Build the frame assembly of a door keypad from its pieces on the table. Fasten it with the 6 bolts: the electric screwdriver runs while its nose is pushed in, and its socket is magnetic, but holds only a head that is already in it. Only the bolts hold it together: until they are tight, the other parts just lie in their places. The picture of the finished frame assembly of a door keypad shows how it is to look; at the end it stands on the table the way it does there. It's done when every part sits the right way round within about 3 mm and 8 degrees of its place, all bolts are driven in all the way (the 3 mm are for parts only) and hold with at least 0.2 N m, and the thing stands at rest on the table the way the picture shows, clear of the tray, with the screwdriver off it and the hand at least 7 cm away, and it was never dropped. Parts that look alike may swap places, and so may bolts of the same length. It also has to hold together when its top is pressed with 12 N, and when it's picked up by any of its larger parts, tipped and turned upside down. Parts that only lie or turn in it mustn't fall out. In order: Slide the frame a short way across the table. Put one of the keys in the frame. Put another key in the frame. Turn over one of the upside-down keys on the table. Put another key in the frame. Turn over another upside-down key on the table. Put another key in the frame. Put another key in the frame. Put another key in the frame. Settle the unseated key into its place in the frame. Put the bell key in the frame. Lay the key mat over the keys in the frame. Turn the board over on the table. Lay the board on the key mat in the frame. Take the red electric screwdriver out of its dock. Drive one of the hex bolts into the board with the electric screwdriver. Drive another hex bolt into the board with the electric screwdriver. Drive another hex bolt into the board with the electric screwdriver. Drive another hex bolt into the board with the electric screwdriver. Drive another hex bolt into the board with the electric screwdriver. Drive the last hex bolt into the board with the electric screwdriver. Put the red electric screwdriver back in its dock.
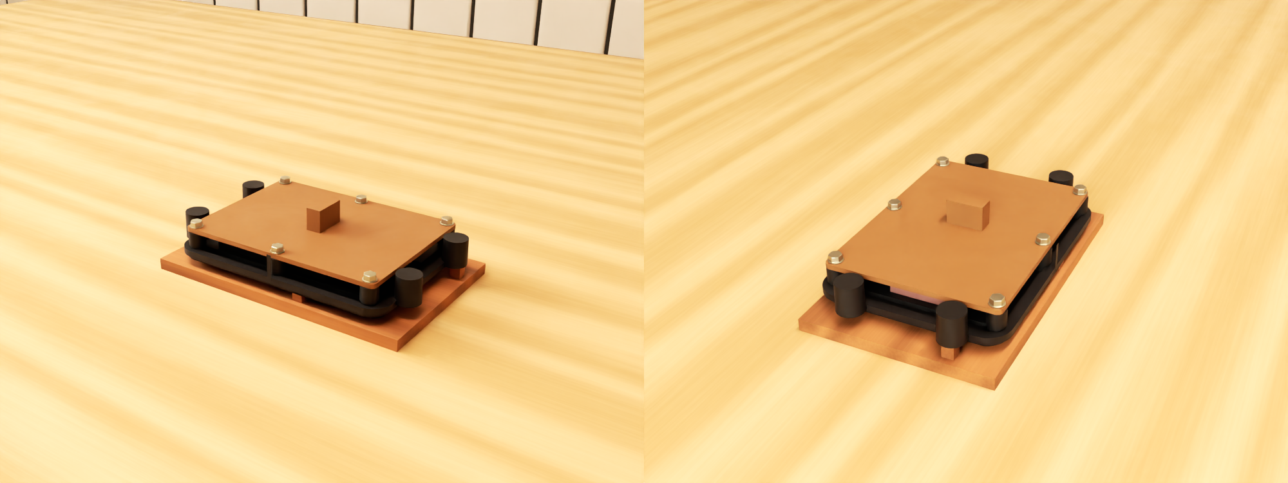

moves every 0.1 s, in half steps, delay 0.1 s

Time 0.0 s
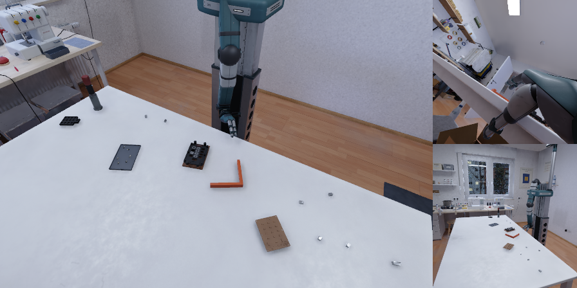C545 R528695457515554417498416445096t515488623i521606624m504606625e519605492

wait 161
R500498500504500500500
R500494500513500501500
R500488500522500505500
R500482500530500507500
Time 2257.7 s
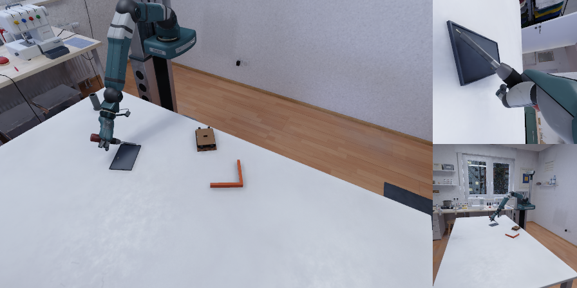C545 R379684427448583480530495405000t535565602i520540565m505540564e413574521

hold
R502498499
hold
hold
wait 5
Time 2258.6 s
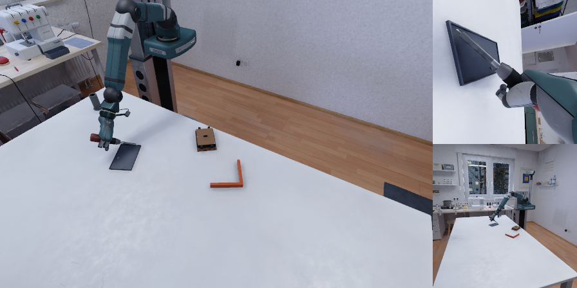C545 R379684427448583480530495405000t535565602i520540565m505540564e413574521

hold
hold
hold
hold
hold
Rm500506496
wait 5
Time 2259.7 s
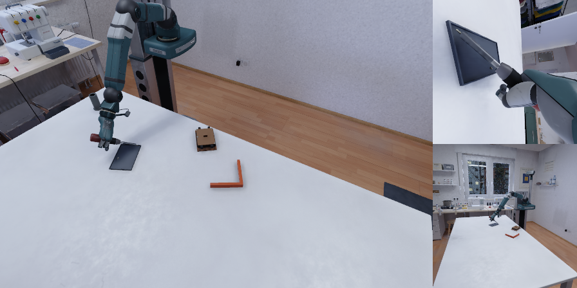C545 R379684427448583480530495405000t535565602i520540565m505540564e413574521

Rm500506495
hold
hold
hold
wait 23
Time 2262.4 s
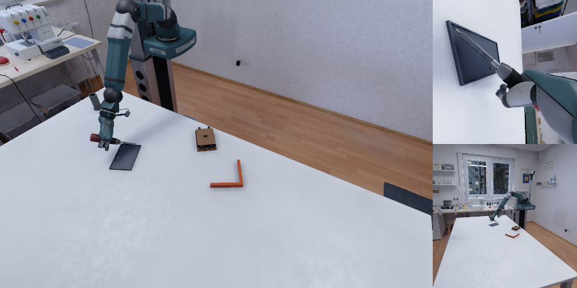C545 R379684427448583480530495405000t535565602i520540565m505540564e413574521

hold
hold
hold
Rm501506495
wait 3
Rm500506495
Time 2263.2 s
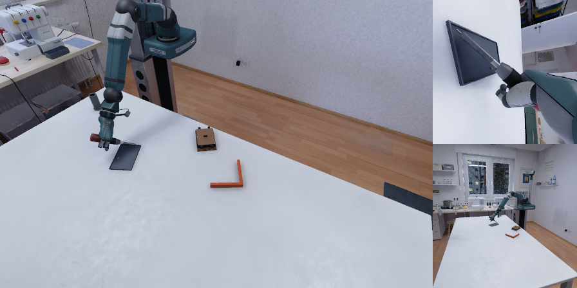C545 R379684427448583480530495405000t535565602i520540565m506540564e413574521

hold
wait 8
Rm499506495
hold
hold
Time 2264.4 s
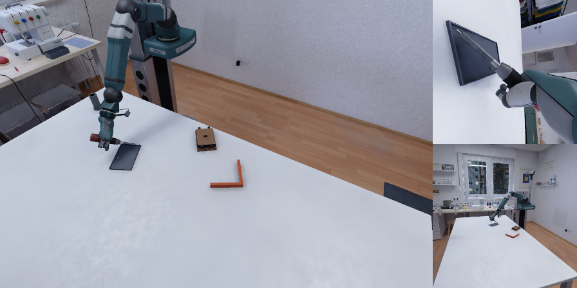C545 R379684427448583480530495405000t535565602i520540565m505540564e413574521

hold
hold
hold
Rm501506495
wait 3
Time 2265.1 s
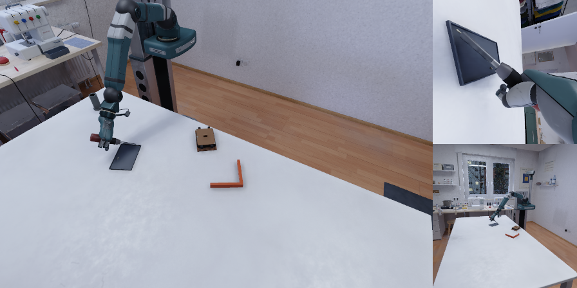C545 R379684427448583480530495405000t535565602i520540565m506540563e413574521

hold
hold
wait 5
R503494501
R504478501
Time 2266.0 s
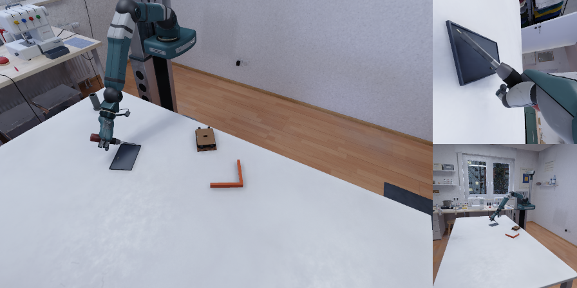C545 R379684427448583480530495405000t535565602i520540565m506540563e413574521

R514464497498496501500
R538462493494490506500m500506496
R561468492491484511500
R581470489490478514500
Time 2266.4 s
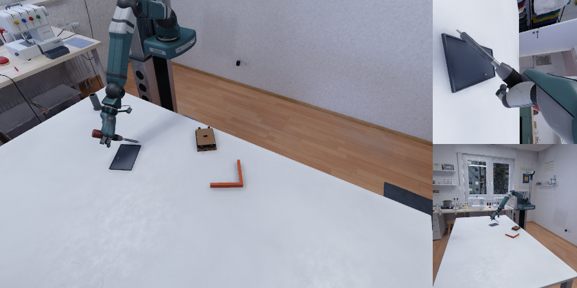C545 R385677426447581474535493407000t535565602i520540565m506540564e415570522

R593470489489476517500
R599470491486474515500
R600470495484474516500
R600468501484474516500
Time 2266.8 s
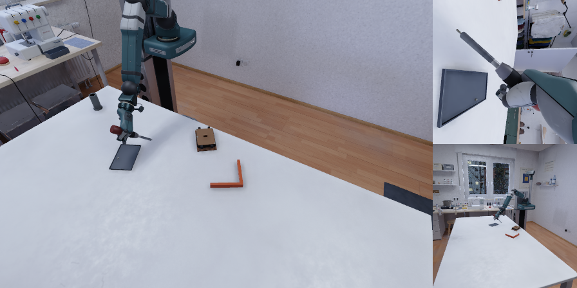C545 R404670423443570457553490415000t535565602i520540565m506540564e424564523

R600468508486476515500
R601468509484476516500i501509493
R598472515484476514500m499506495
R598474521484478514500
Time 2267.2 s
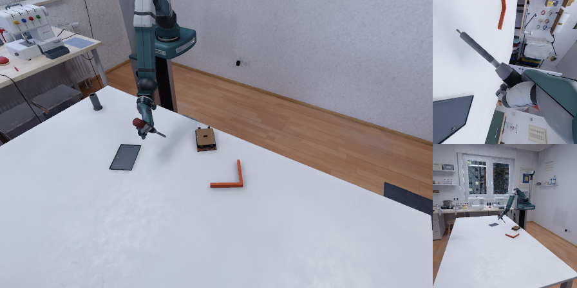C545 R425663424445557439568489428000t535565602i520540565m505540564e433560524

R596474526484478514500
R595472528482478515500
R593474531482478515500
R593476535481478513500i501509494m501506495
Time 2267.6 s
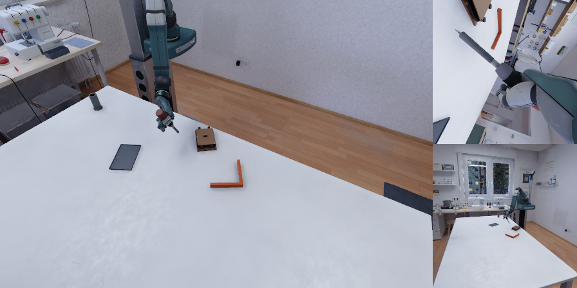C545 R446657429451541423581489442000t535565602i520540564m505540564e442557526

R593476537481480513500
R590478541481480513500
R587480544481480511500
R584482547481480511500
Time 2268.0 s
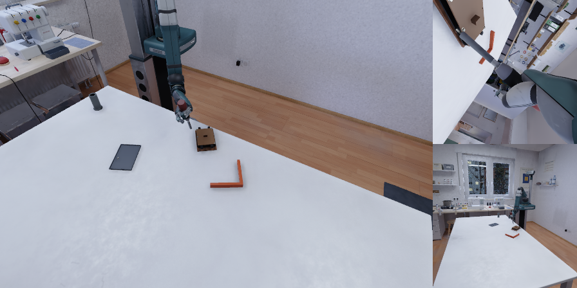C545 R466651437460525412590490457000t535565602i520540564m505540563e451555528

R581482550481482511500
R575482552480482509500
R566484551482484508500
R551488542486488507500
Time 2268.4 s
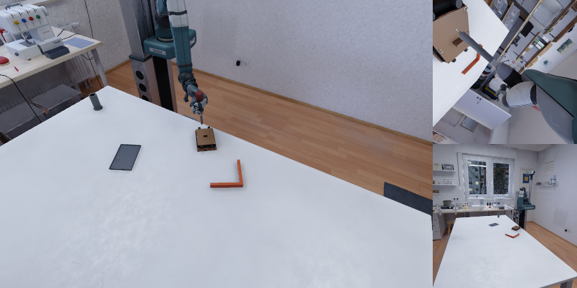C545 R483647448471508405595492471000t535565602i520540564m505540563e460556530

R533492529489492504500
R518496515m500507496
hold
hold
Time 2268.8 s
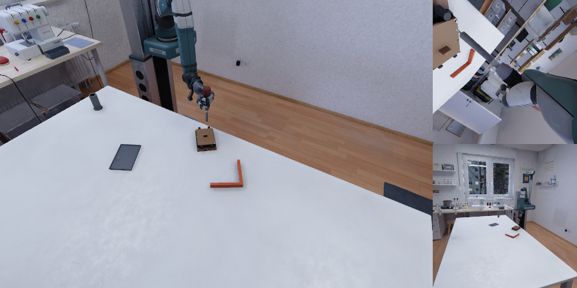C545 R489645453476500403597493476000t535565602i520540564m505540564e465557532

Ri502509494
hold
hold
R500500500502500499500
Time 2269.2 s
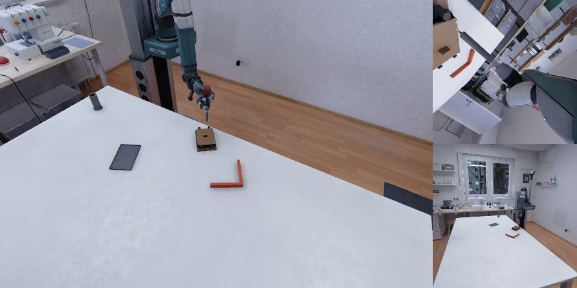C545 R489645453476500403597493476000t535565602i521540565m505540564e465557532

hold
R500498500
Ri501509494
hold
Rm501506495
hold
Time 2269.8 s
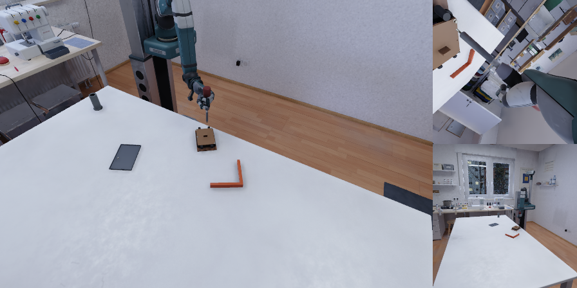C545 R489645453476501403597493476000t535565602i520540565m505540564e465557532

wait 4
Rm500506495
hold
hold
hold
Rm499506496
hold
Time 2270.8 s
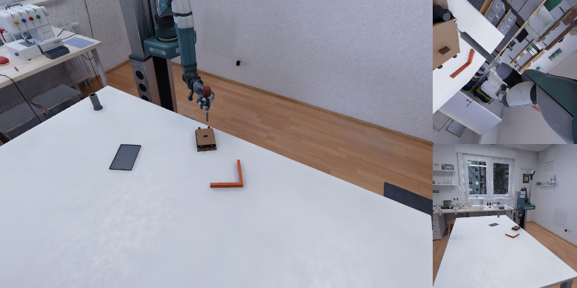C545 R489645453476501403597493476000t535565602i521540565m506540563e465557532

hold
hold
hold
Ri501509493
hold
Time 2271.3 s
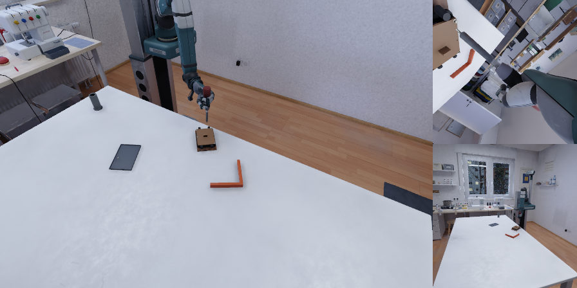C545 R489645453476501403597493476000t535565602i520540565m505540564e465557532

Rm501506495
Ri501509494
hold
hold
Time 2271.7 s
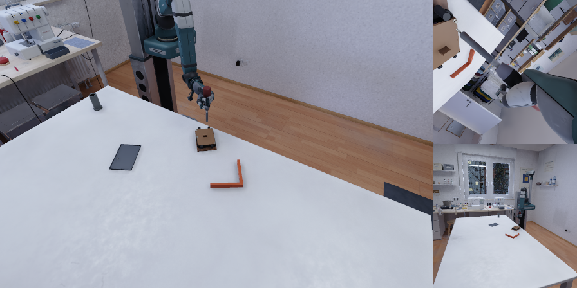C545 R489645453476501403597493476000t535565602i520540564m506540563e465557532

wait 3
R507500489
R517502471
R523506456
R527506448501500502500
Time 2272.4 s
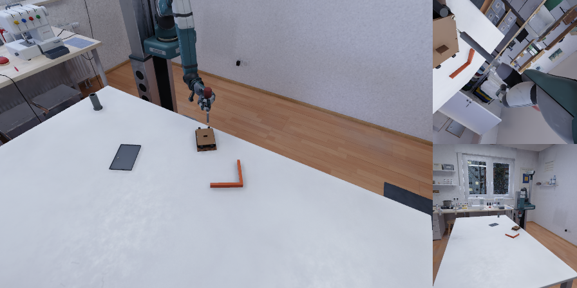C545 R491645450476501403597493476000t535565602i520540564m506540563e465558531

R525506451
R523508458
R516514473
R511520488
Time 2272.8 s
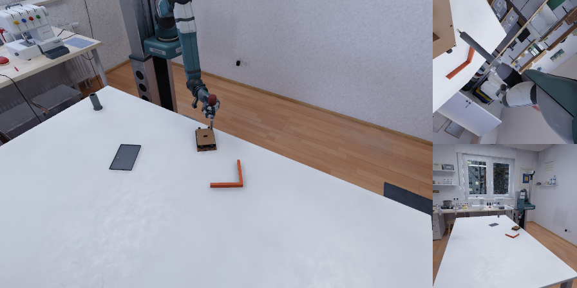C545 R496647439476500403597494476000t535565602i520540565m506540563e467563528

R505516496
hold
R501500502502500499500m500507496
hold
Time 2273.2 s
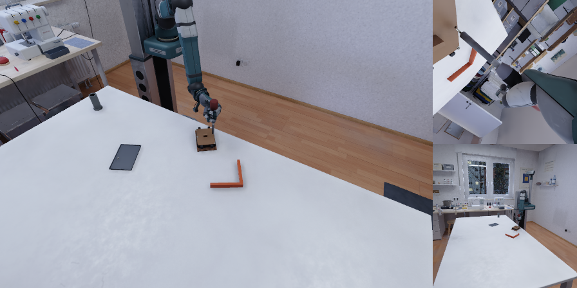C545 R497650437477500403597494477000t535565602i520540565m506540563e467566527

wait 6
Rm500506495
hold
hold
hold
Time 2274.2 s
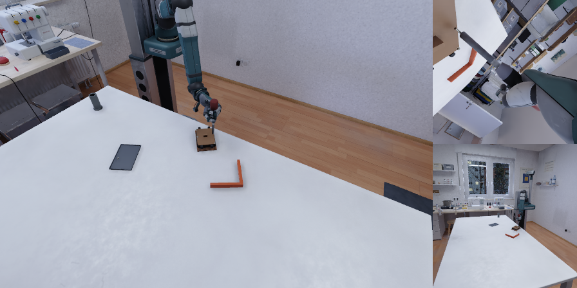C545 R497650437477500403597494477000t535565602i520540565m505540564e467566527

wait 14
R502500499
Ri502509494
R502500499
R502500499499500498500
R503502497
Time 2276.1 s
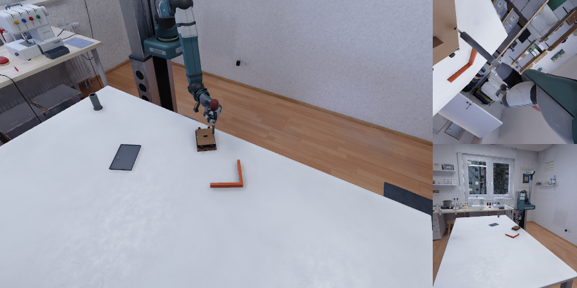C545 R498651437477500403597494477000t535565602i521540565m505540563e468567527

R503502497i501509494
hold
R501498502502500499500
R501498504
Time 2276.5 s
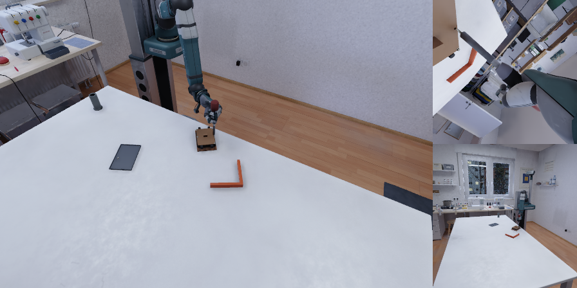C545 R498651437477500403597493477000t535565602i521540565m505540563e468568526

R499498504
R497498503
R496498501
R498500501
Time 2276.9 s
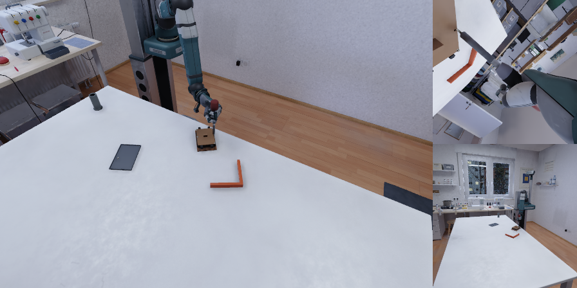C545 R498651437477500403597493477000t535565602i521540565m505540563e468567527

R497500499
hold
R499500498
R501500497i500509494
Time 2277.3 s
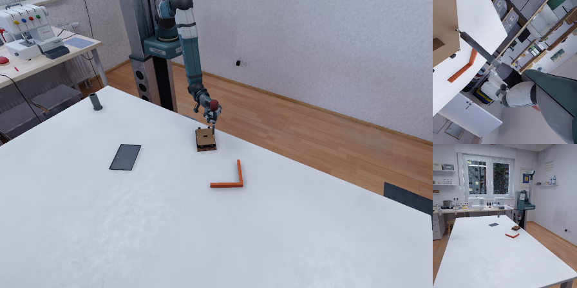C545 R497651437477500403597493477000t535565602i521540565m505540563e468567527

R503500497
hold
R503498501
hold
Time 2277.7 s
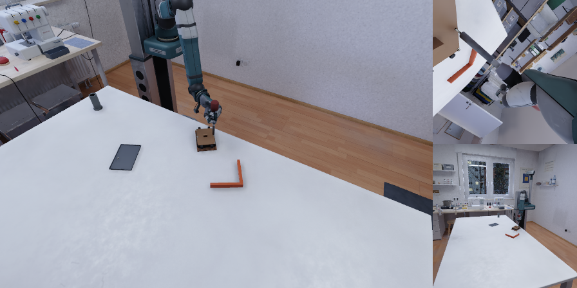C545 R498652437477501403597493477000t535565602i520540565m505540564e468568526

R501500504i502509494
hold
R499500503
hold
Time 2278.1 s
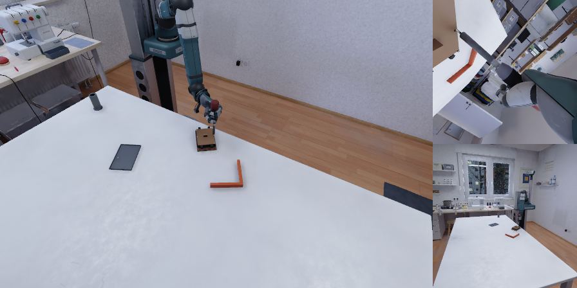C545 R498651437477500403597493477000t535565602i520540565m505540564e468568527

R496500501
hold
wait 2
R501500497
hold
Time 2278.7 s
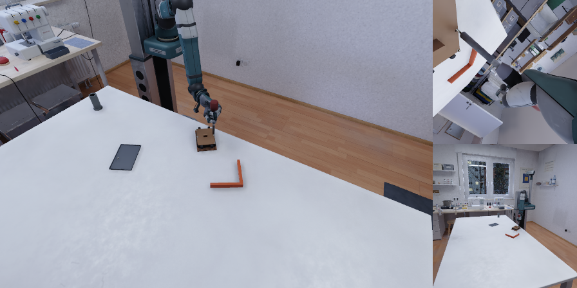C545 R498652437477501403597493477000t535565602i520540565m505540564e468567527

hold
R502500499
hold
hold
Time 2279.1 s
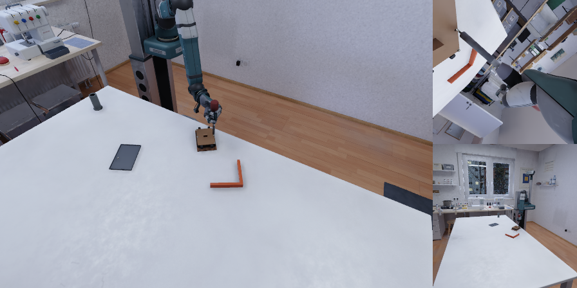C545 R498652437477501403597493477000t535565602i520540565m505540564e468568527

R501500502
hold
R499500503
R498500501
hold
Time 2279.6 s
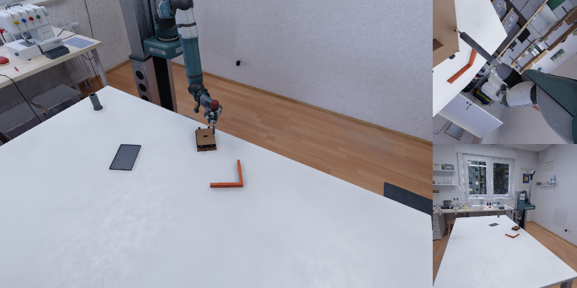C545 R498652437477501403597493477000t535565602i520540565m505540564e468567527

R500502500
hold
R500504500
R500506500
hold
